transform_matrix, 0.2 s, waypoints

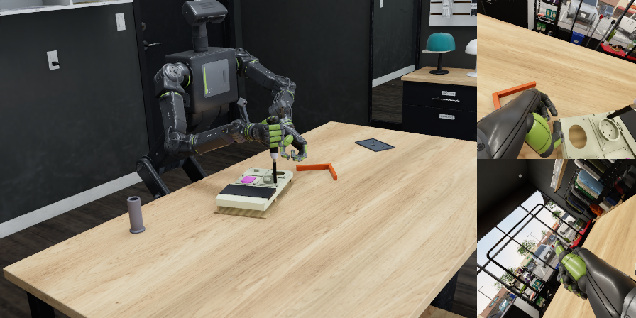R 721 -327 248, 86 50 10, 49 -87 8, 0, tips 55 100 78, 22 32 66, 5 28 63, -11 27 62, -28 38 71. L 623 -203 76, 13 -73 -67, -90 -37 23, 2, tips 17 -35 106, 18 -59 108, 6 -44 74, -10 -40 66, -22 -39 59. Base. Camera 1712 -1724 731, -62 71 -32, 76 64 -6
right matrix: -0.125 0.493 0.861 0.721 0.026 -0.866 0.499 -0.327 0.992 0.085 0.095 0.248; gripper: 0.000; thumb: 0.055 0.100 0.078; index: 0.022 0.032 0.066; middle: 0.005 0.028 0.063; ring: -0.011 0.027 0.062; little: -0.028 0.038 0.071
left matrix: 0.415 -0.900 0.133 0.623 -0.571 -0.371 -0.733 -0.203 0.709 0.228 -0.668 0.076; gripper: 0.002; thumb: 0.017 -0.035 0.106; index: 0.018 -0.059 0.108; middle: 0.006 -0.044 0.074; ring: -0.010 -0.040 0.066; little: -0.022 -0.039 0.059
base: 0.000 0.000 0.000

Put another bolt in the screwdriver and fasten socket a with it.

right matrix: -0.121 0.493 0.861 0.721 0.029 -0.866 0.500 -0.326 0.992 0.085 0.090 0.245; index: 0.022 0.035 0.062; middle: 0.005 0.033 0.058; ring: -0.012 0.030 0.057; little: -0.028 0.039 0.069
left matrix: 0.393 -0.912 0.118 0.626 -0.609 -0.355 -0.709 -0.181 0.689 0.207 -0.695 0.075; gripper: 0.003; thumb: 0.017 -0.034 0.106; index: 0.018 -0.060 0.107; ring: -0.010 -0.040 0.065; little: -0.021 -0.039 0.059
